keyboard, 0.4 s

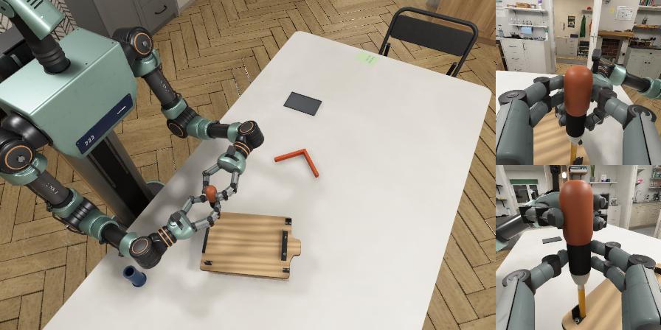R -156 884 458, 76 -1 65, 65 1 -76, 22, tips 0 -19 145, 12 21 146, -12 21 146. L -147 836 467, -49 4 -87, -87 -1 49, 27, tips 0 22 145, 12 -23 146, -12 -23 146. Base. Camera 1088, -4 83 56, 100 5 0

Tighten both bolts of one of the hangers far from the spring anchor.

R> r1 x15 L> r1 s1 x15
